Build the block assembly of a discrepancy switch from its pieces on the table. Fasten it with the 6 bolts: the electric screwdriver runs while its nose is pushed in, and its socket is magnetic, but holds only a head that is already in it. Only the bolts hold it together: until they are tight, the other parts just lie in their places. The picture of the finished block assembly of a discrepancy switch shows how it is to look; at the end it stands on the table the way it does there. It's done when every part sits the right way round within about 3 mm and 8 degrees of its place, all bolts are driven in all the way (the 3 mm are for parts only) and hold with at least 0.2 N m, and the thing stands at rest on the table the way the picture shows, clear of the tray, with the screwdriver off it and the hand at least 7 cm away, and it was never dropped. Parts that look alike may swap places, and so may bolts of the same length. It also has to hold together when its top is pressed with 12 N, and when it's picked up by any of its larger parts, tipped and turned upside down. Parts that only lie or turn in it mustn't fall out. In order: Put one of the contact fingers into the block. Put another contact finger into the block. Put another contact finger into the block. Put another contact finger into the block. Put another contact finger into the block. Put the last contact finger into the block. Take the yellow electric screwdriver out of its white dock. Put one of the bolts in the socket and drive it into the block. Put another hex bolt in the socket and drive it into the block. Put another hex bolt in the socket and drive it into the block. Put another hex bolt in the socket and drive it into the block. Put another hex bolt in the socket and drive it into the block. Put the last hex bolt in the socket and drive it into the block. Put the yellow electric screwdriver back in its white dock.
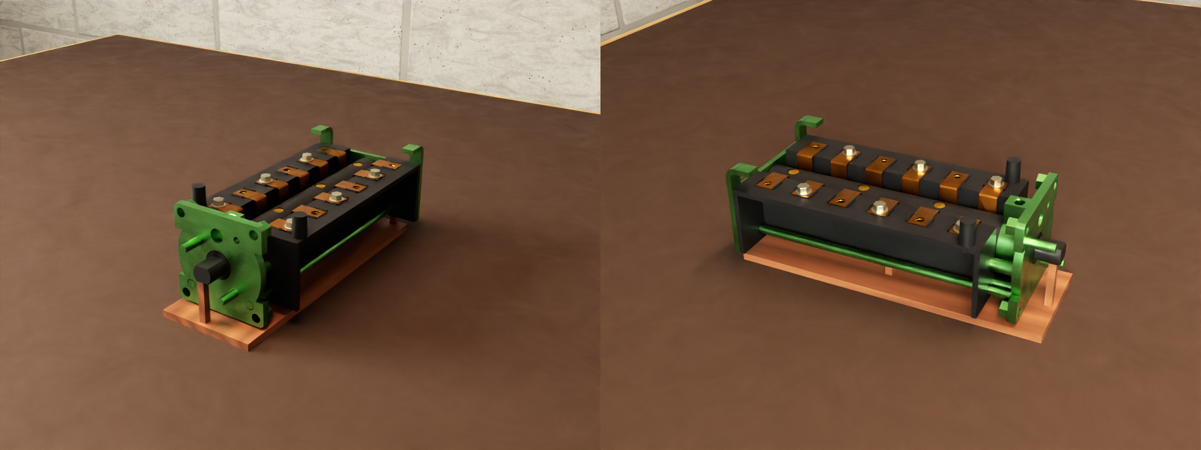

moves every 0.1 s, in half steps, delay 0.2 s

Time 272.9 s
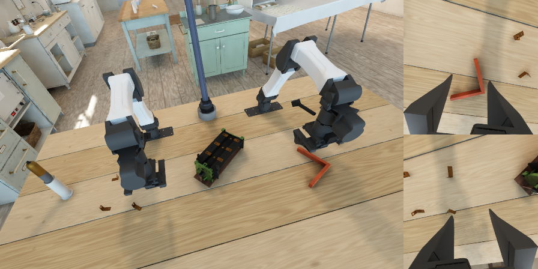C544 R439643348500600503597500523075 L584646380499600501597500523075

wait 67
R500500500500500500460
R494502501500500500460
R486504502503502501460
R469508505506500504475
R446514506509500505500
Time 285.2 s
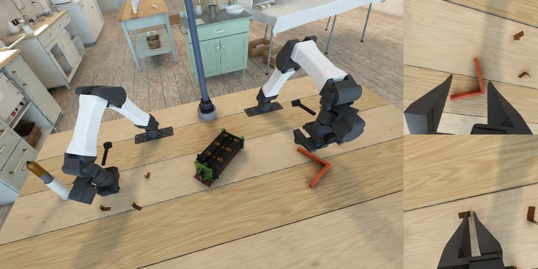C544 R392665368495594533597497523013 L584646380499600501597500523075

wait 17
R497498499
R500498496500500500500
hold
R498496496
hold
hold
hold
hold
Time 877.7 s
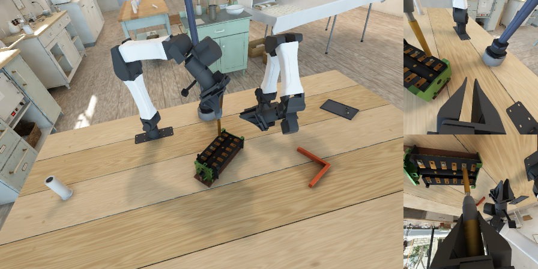C544 R504612395557580481532499595029 L527642423414547519528513595016

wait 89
L503500497500500500505
L506502493499500498500
L515506480496498495500
L532510462490494491500
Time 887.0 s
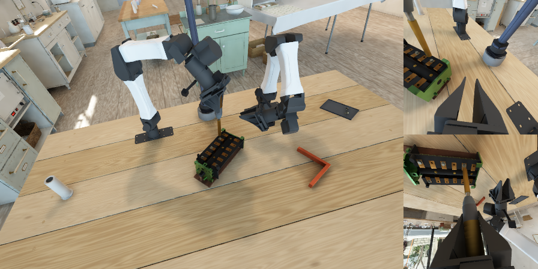C544 R504612395557580481532499595029 L527642422414547519528513595021

L553512442484492487500
L577514427479490481500
L593514422477490477500
L602514425479488476500
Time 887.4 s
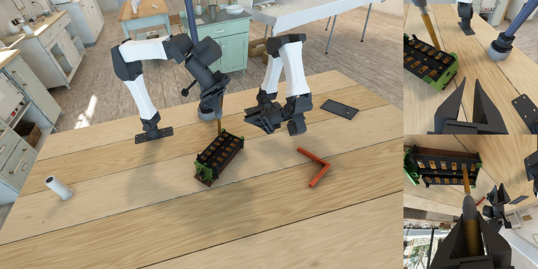C544 R504612395557580481532499595029 L535644414417554511526520595021

L610516432481488476500
L620518439484488474500
L625518446485488471500
L626518454486488473500
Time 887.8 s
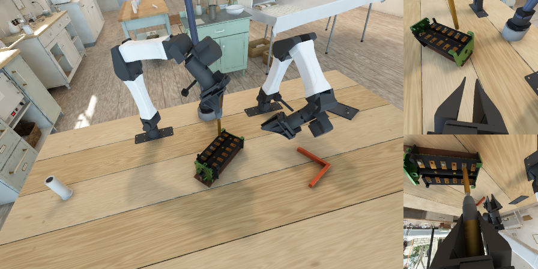C544 R504612395557580481532499595029 L553646402425566498523528593021

L626516465488490472500
L629514475491490474500
L633514484492490473500
L633514494495490474500
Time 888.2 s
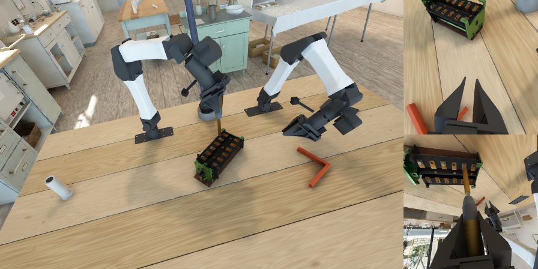C544 R504612395557580481532499595029 L574649394437577488522532592021

L631514504497490473500
L628512514500490474500
L626510524500490474500
L630512533502490475500
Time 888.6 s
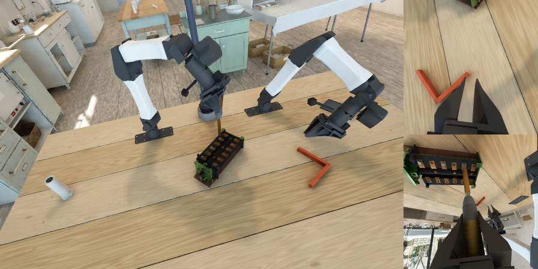C544 R504612395557580481532499595029 L597651394452586482521532592021

L629512542504490474500
L626512550505488476500
L621510558506490478500
L619508564508490479500
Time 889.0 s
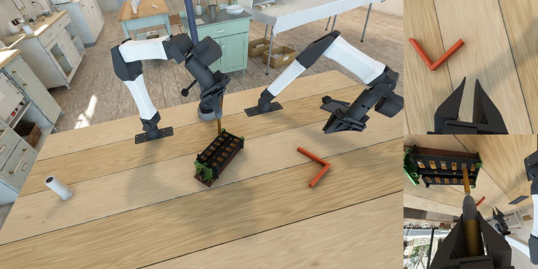C544 R504612395557580481532499595029 L619653400467592480520528594021

L617506569510490478500
L612506571510490478500
L605504576511490480500
L603502586511488480500
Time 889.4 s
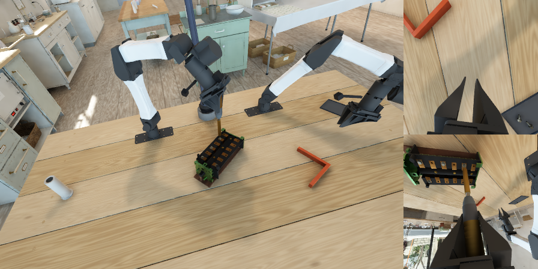C544 R504612395557580481532499595029 L639654410480597483518521596021

L595500594512488482500
L590500601514488483500
L583504599516490487500
L575508598515490489500
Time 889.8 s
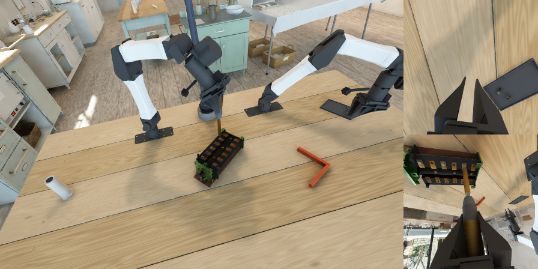C544 R504612395557580481532499595029 L656654425493599488513513598021

L556514584514492496500
L535520565511494506500
L517522543508496509500
L506518524507498510500
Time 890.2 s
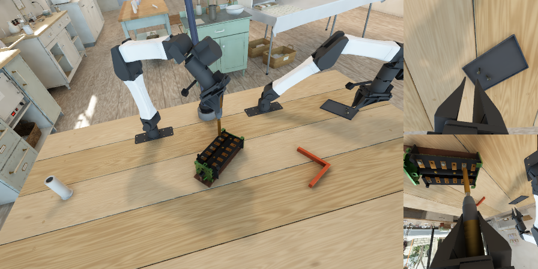C544 R504612395557580481532499595029 L666656439497600496508504600021

L500512511503500507500
L501506508
hold
hold
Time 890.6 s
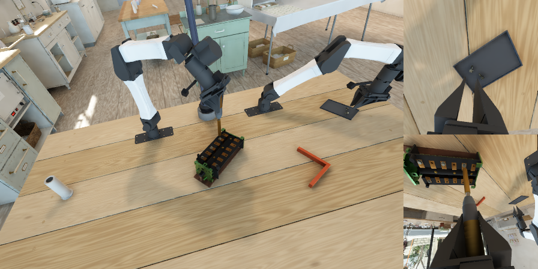C544 R504612395557580481532499595029 L667658442493600498507502600021

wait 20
L499506503
L499510503
L497518503
L494524502
L493530505498500501500
L495528504
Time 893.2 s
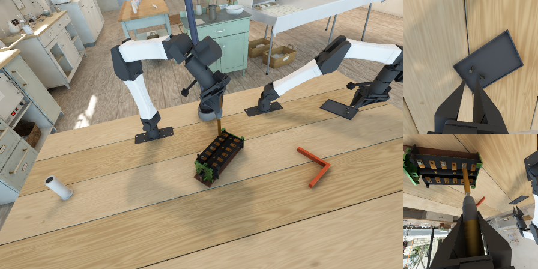C544 R504612395557580481532499595029 L667660441493600498508502600021

L496524500
L497518499499500498500
hold
L499504503
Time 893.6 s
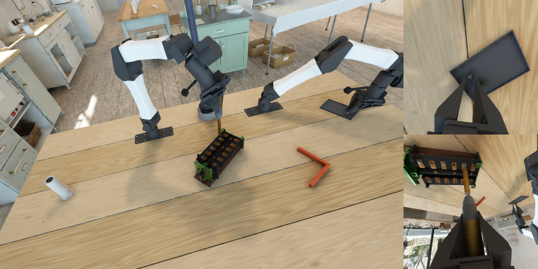C544 R504612395557580481532499595029 L666665442492600498508503600021

L501500502
hold
hold
hold
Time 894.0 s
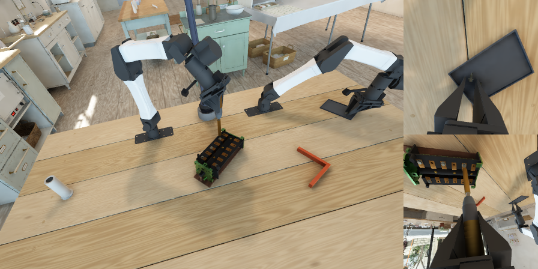C544 R504612395557580481532499595029 L665667442492600498507503600021

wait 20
L499498498500500500500
L498498496500500500497
L499498498500500500508
L502498499500500500497
hold
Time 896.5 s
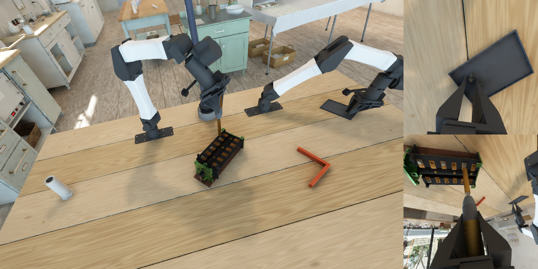C544 R504612395557580481532499595029 L665667442491600498508503600019

L501500497500500500497
hold
L499502498500500500497
hold
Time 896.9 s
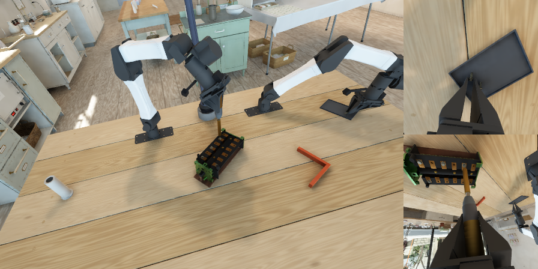C544 R504612395557580481532499595029 L665667442492600498508503600013

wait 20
L499500498
L499500498500500500510
hold
hold
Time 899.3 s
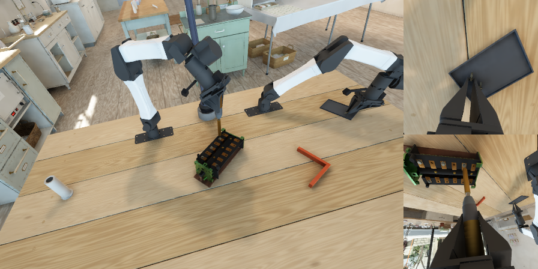C544 R504612395557580481532499595029 L665666442492600498508503600020

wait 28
L500502500
L501504502503500501500
L500504500
hold
L502504499
hold
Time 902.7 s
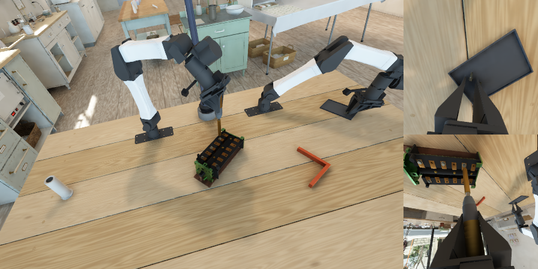C544 R504612395557580481532499595029 L666667442492600499508502600021

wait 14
L498502501
L497500499500500500497
L497500499500500500508
L498500501500500500497
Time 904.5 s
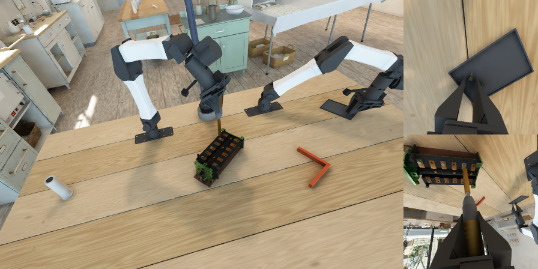C544 R504612395557580481532499595029 L666667442492600498508502600018

hold
L500496500500500500497
L500496500
L499496498500500500497
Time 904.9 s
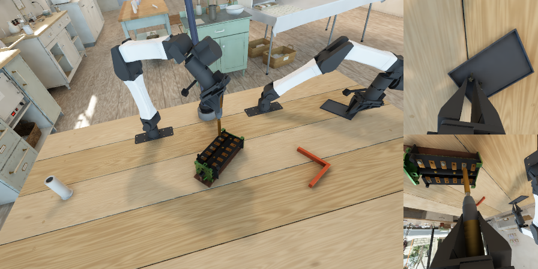C544 R504612395557580481532499595029 L666667442491600498507502600012

hold
hold
L501498497
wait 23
L499496498
L499492498500498500500
L498482501500492500500
L500474500499484498500
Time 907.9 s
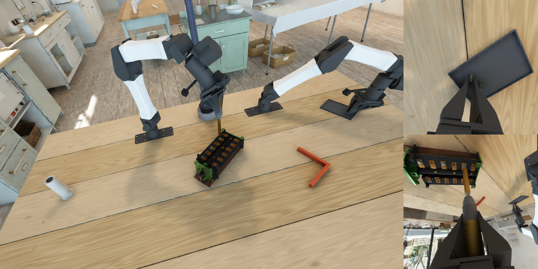C544 R504612395557580481532499595029 L665667442491600498507502600011

L498476496498470496500
L498480496498456496500
L497486497497446497500
L497490497497440497500
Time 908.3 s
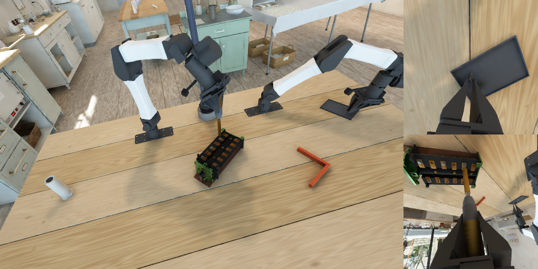C544 R504612395557580481532499595029 L665664442492600497492503600011

L497494497497436497500
L497496497497434499500
L499496498496434500500
L501496497496434500500
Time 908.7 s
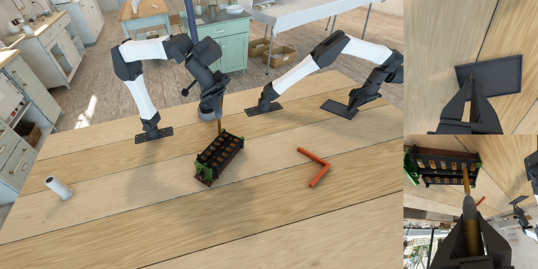C544 R504612395557580481532499595029 L664663441495600493457504590011

L500496500496434500500
L501496502496436500500
L502498504496442500500
L502500504496450500500
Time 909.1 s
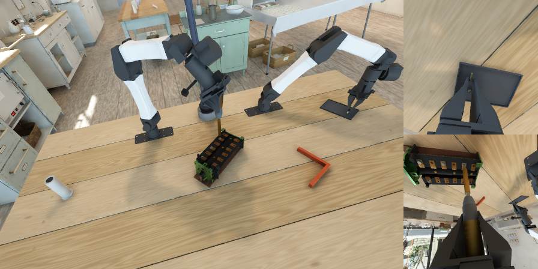C544 R504612395557580481532499595029 L664663441498599489427506568011

L502504504496464500500
L501510502497476499500
L500512500498488501500
L499514498
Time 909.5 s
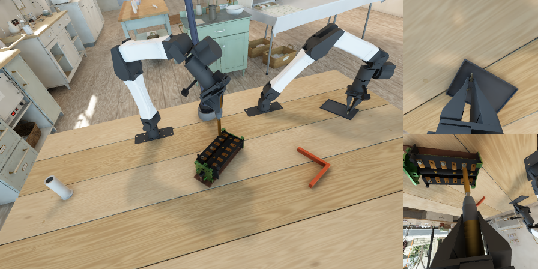C544 R504612395557580481532499595029 L665664442501599487413507549011

hold
L499508503
hold
hold
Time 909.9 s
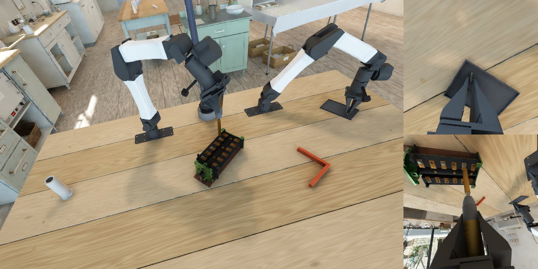C544 R504612395557580481532499595029 L664666441501599487412507547011

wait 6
L499500498500500500510
hold
L500500500
hold
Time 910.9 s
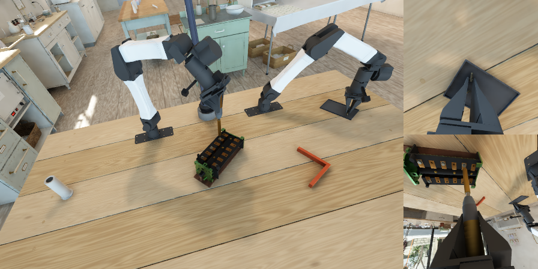C544 R504612395557580481532499595029 L664666441501599487412507547021

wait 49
R515480495495500489500 L500496500
R522480499494498487500 L500492500
R535480505495496483500 L500482500
R552476514491492475500 L503468503499502498500
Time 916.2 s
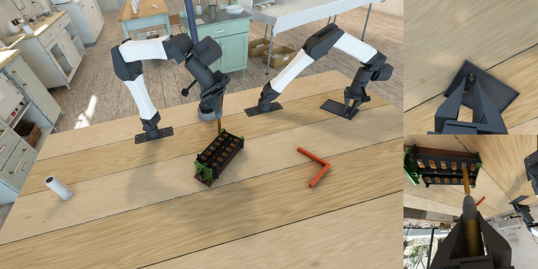C544 R505612395558579481532499595029 L664666441500599487412507547021

R573466527487486466500 L500458500498510496500
R589454540486482458500 L495454498498520494497
R590446546487482455500 L488460498498534494508
R580444544488484457500 L484472498497546493497
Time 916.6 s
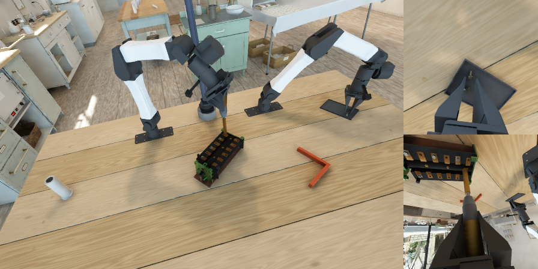C544 R512612399565574482526500596029 L664661441500599487414507550020

R559450531491488465500 L480480498496558491500
R538456518492494473500 L480484498497564488497
R525460507 L482486499497566488500
L483488501495566489500
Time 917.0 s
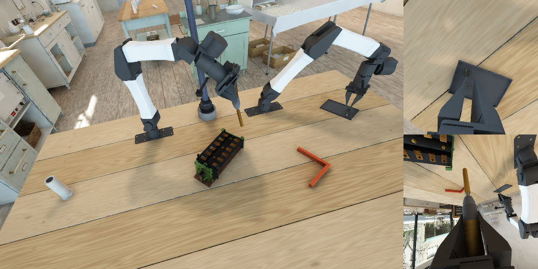C544 R523609406578562486517500598029 L660658441499599485431510572012

L484490503495566489500
L485490505495564489500
L487490506496564486500
L488492507495566489500
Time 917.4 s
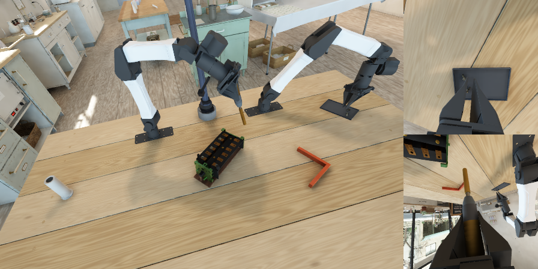C544 R523609406578561486517501599029 L657657442499599483464515592012

L488494507495566489500
L490494507495566489500
L493494505496566486500
L494494507496566486500
